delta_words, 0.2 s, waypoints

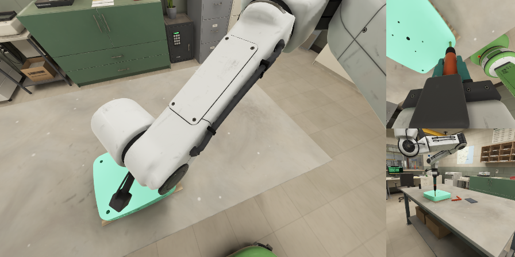R -94 385 105, -1 100 0, 99 1 -17, 30. Base. Head -20 56. Camera 1369, 0 83 56, 100 0 0

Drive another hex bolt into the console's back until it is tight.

R up 1 near 1 tipaway 0 close 29
